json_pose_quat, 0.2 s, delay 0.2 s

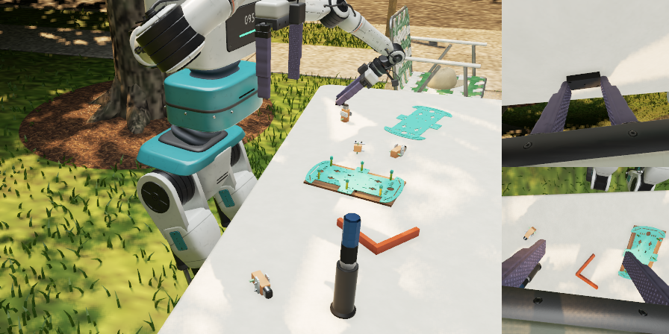R 323 -185 348, 0 -1 -100, 0 100 -1, 128. L 177 646 18, -67 -21 -71, 30 -95 -1, 49. Base. Camera 742 -1046 658, -44 77 -47, 87 49 -1
{"right": {"position": [0.323, -0.185, 0.348], "rotation": [0.001, 0.002, -1.000, 0.003], "gripper": 0.128}, "left": {"position": [0.177, 0.646, 0.018], "rotation": [0.055, 0.913, 0.143, -0.377], "gripper": 0.049}, "base": [0.000, 0.000, 0.000]}

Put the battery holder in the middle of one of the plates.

{"right": {"position": [0.332, -0.173, 0.349], "rotation": [0.018, -0.019, -0.999, -0.043], "gripper": 0.088}, "left": {"position": [0.178, 0.644, 0.031], "rotation": [0.063, 0.913, 0.140, -0.379], "gripper": 0.039}}
